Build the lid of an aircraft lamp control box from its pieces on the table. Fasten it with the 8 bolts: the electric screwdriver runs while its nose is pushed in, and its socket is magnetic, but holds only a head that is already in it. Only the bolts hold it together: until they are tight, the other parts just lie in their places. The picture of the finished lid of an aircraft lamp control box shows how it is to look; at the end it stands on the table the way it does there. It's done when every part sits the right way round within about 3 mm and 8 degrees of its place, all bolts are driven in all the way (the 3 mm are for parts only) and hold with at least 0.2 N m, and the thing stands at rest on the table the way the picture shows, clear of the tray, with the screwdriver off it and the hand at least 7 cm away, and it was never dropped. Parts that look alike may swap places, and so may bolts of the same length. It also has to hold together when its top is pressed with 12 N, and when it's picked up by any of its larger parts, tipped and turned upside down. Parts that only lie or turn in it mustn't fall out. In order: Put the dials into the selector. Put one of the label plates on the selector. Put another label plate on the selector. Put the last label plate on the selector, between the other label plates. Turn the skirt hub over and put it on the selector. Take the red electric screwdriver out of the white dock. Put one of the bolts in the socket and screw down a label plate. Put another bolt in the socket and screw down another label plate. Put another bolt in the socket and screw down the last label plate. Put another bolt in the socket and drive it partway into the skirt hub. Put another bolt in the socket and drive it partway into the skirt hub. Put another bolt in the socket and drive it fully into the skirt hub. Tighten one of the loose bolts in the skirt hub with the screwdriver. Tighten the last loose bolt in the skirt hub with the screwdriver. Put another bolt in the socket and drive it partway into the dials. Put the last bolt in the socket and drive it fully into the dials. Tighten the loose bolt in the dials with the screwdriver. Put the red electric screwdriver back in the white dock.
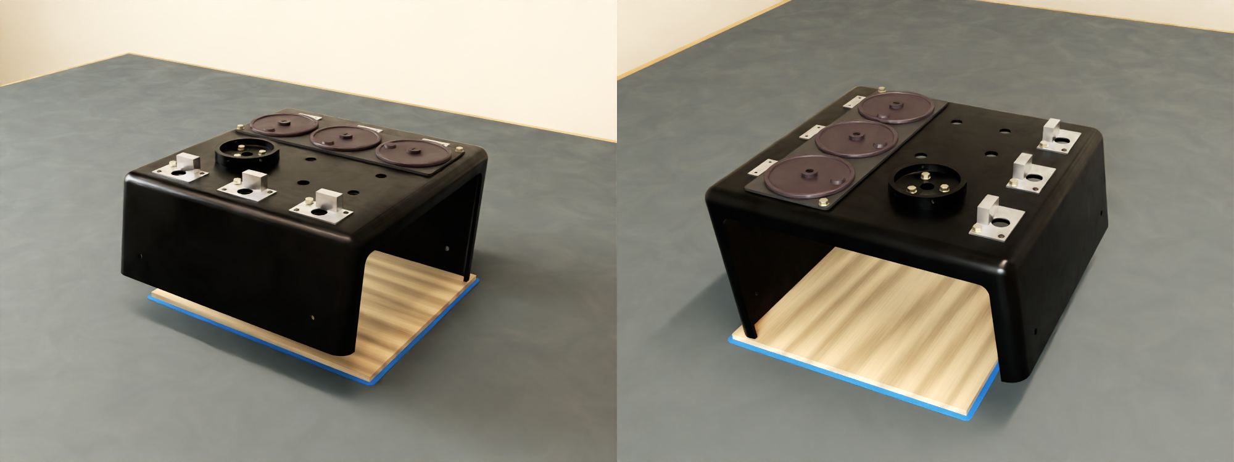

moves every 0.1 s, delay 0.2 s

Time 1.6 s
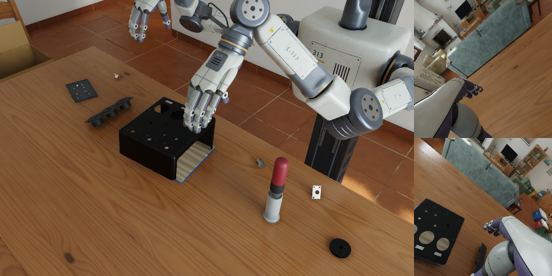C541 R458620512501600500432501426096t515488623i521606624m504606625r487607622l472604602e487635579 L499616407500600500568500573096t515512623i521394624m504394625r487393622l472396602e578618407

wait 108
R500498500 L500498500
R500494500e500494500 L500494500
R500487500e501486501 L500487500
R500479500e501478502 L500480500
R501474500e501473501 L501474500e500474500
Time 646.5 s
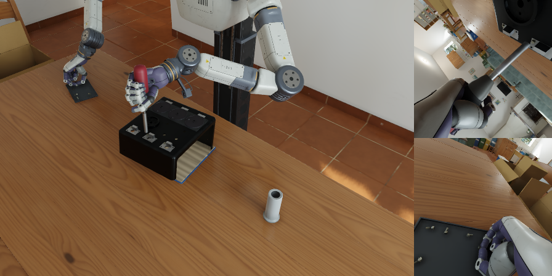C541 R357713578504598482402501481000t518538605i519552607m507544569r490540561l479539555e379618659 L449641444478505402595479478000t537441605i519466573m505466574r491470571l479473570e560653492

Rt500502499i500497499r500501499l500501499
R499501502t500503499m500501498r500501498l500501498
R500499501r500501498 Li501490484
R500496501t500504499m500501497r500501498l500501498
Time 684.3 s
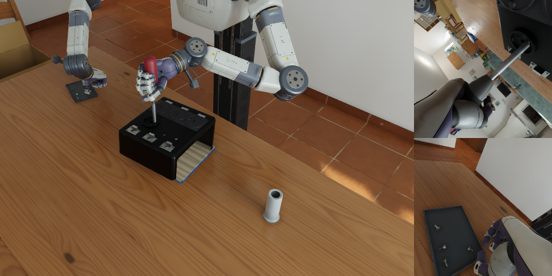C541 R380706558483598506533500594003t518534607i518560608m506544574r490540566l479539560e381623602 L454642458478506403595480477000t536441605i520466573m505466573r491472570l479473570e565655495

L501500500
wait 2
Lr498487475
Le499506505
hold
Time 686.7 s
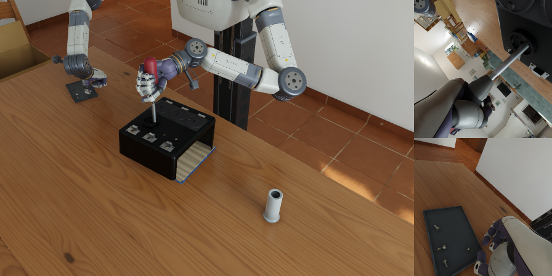C541 R380705558483598506533500594003t518534607i518560608m506544574r490540566l479539560e381623602 L454643458478506403595480477000t536441605i519466573m505466573r491472570l479473570e564658497

Lt498489494
hold
hold
L500502500
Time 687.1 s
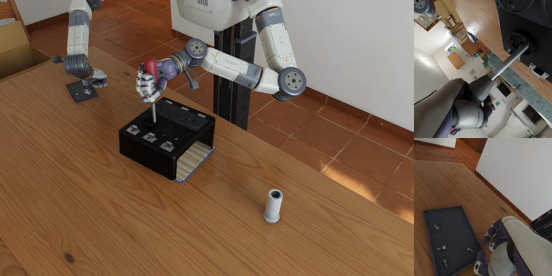C541 R380706558483598506533500594003t518534607i518560608m506544574r490540566l479539560e381623602 L454643458478506403595480477000t537440604i519466573m505466573r491472570l479473570e564658497

L500500500
L500498500l499487474
L500497501
L500496501
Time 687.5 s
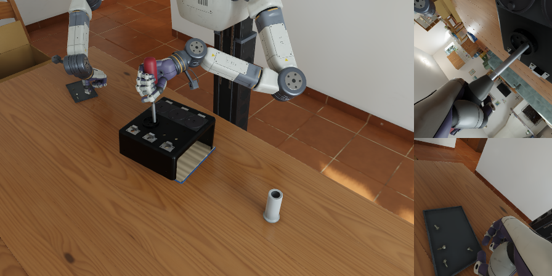C541 R380706558483598506533500594003t518534607i518560608m506544574r490540566l479539560e381623602 L454643458478506403595480477000t536440605i519466573m505466573r491472570l479473570e564658497

L500494501
L500492501
L500493501l498487475
L499495502
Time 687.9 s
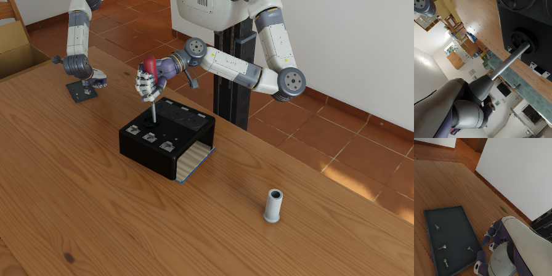C541 R380706558483598506533500594003t518534607i518560608m506544574r490540566l479539560e381623602 L454642458478506403595479478000t537440605i520466573m505466573r491472570l480473570e564657497

L499497503
L499497503
hold
hold
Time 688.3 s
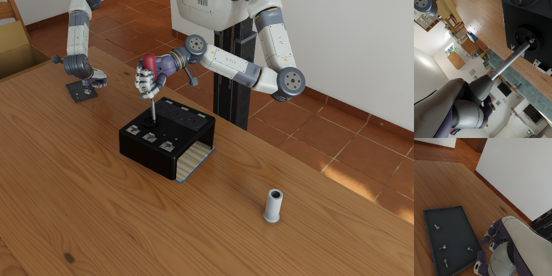C541 R380706558483598506533500594003t518534607i518560608m506544574r490540566l479539560e381623602 L453640459478505403595479477000t536440605i520466573m505466573r491472570l479473570e563657496

Lt497489494r498487477
hold
hold
hold
hold
hold
hold
hold
Ll498487475
hold
Lt498489494
hold
hold
hold
hold
hold
hold
hold
hold
hold
hold
hold
hold
Li500490483
hold
Lt499489494
hold
Li501490483
hold
hold
Lr499486477
hold
Lt498488493
hold
hold
Li502490484
hold
hold
hold
hold
hold
Lt497488494
Li501490484
hold
hold
hold
hold
hold
Lt498488492r498487477
hold
hold
hold
hold
hold
Lt498489494
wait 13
R498502501
R496505502500499500500 Li500490484
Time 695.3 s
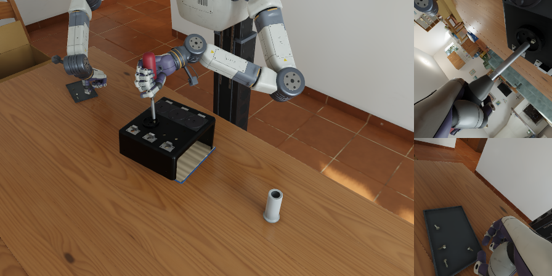C541 R380706558483598506533500594003t518534607i518560608m506544574r490540566l479539560e381623602 L453640459478505403595479477000t536440604i520466573m505466573r491472570l479473570e562657496

R494509504500497500500 Ll499487475
R493511505500497500500
R493510504500497500500 Li501490484
R495509502
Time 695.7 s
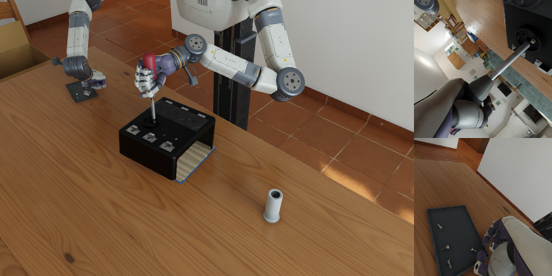C541 R378708559483598505530500595003t518534607i518560608m506544574r490540566l479539560e381624602 L453640459478505403595479477000t536440605i519466573m505466573r491472570l479473570e562657496

R498507500 Ll498487475
R500505500
R500503500 Lr498486478
R500502501
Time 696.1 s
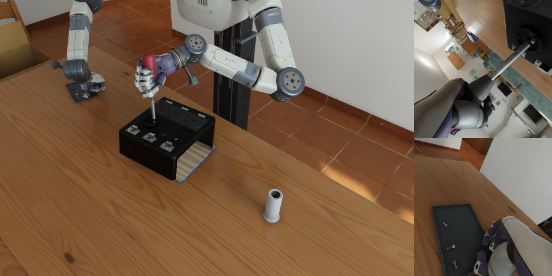C541 R376712560483598505529500596003t518534607i518560608m506544574r490540566l479539560e381625602 L453640459478505403595479478000t536440605i519466573m505466573r491472570l479473570e562657496

R500502500
hold
hold
hold
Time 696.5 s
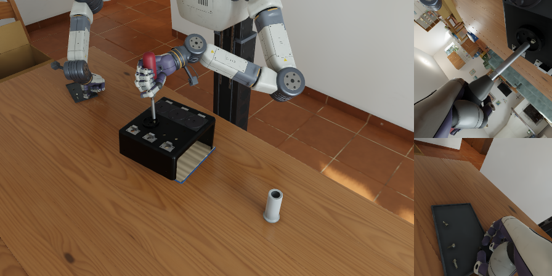C541 R376712560483598505529500596003t518534607i518560608m506544574r490540566l479539560e382626601 L453639459478505403595479478000t536440605i519466573m505466573r491472570l479473570e562657496

hold
Li502490484
Lr499487477
Ri499500501 Lt497489494
hold
R500503500
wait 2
R501502500 Li501490484
Ri499500500 Lt498489494
R500503500
hold
Rt500505500i501495500
hold
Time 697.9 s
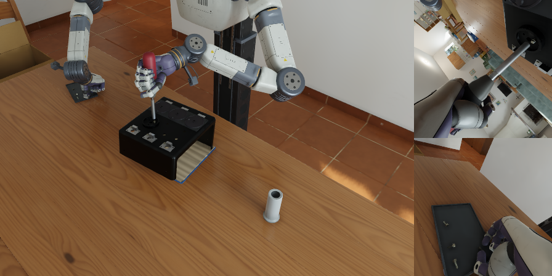C541 R376712560483598506529499596003t518534607i518560608m506544574r490540566l479539560e382626601 L453639459478505403595479478000t536440605i519466573m505466573r491472570l479473570e562657496

hold
R500503500i501494500
hold
Rt499501499i500494499
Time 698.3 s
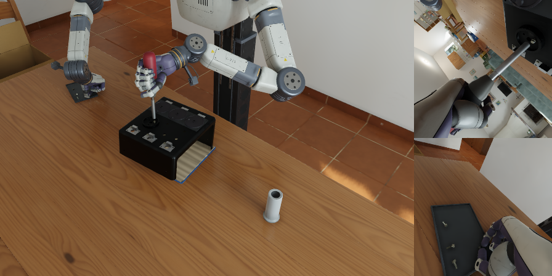C541 R377712560483598506529499596000t518538607i519557608m506544574r490540566l479539560e382626601 L453639459478505403595479478000t536440605i519466573m505466573r491472570l479473570e562657496

R499502499t500503500i500496499
R500502500t500504500
Rt500501499i500498499r500500499
Rt501502498i501497498m500500497r500500497l500500498
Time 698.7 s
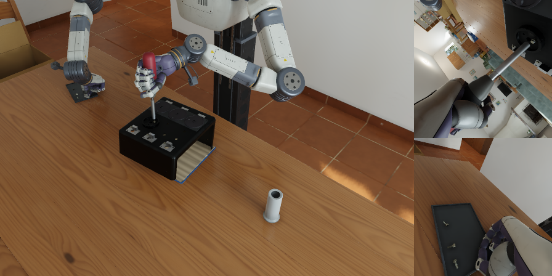C541 R376712559483598506529500596000t517539607i519552608m506544574r490540566l479539560e382626601 L453640459478505403595479477000t536440605i519466573m505466573r491472570l479473570e562657496

R500503501
Rt500503498i500497498m500500497r500500497l501500497 Lr498487477
Ri500497499m500500497r500500497
Rt500503499m500500497r500500497l501501497
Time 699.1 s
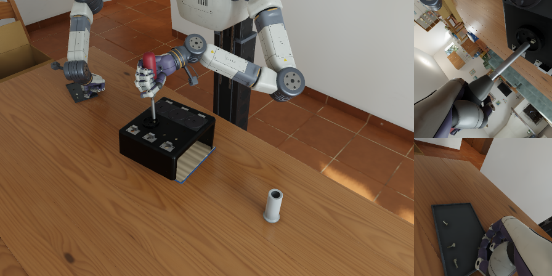C541 R376712559483598505529500596000t518539606i520552608m506544571r490540564l479539558e382626601 L453639459478505403595479478000t536440605i519466573m505466573r491472570l479473570e562657496

Rm500500497
R501503500m500500497r500501498l500501498
hold
Rl500501499 Lt499489494
Rr499501499
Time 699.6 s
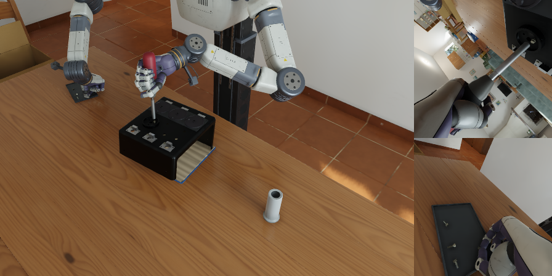C541 R376712560483598505529500596000t518539606i519552608m507544567r490540560l479540554e382626601 L453639459478505403595479478000t536440605i519466573m505466573r491472570l479473570e562657496

hold
hold
Re501510506
hold
Ri501497498
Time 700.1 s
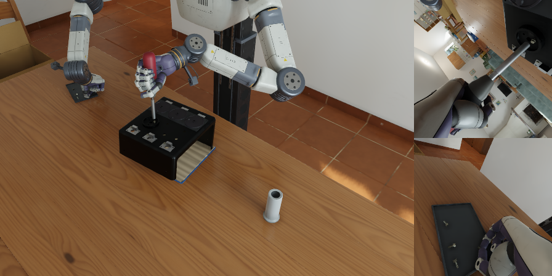C541 R376712559483598505529500596000t518539606i519552608m507544566r490541559l479541553e382626601 L453639459478505403595479478000t537441605i519466573m505466573r491472570l479473570e562657496

Rt500504498i501496497 Lt498488493
R501501501t500505498i501495497m500501498r500501498l500500499
R501499501l500501498
R501495501m500501498r500501498
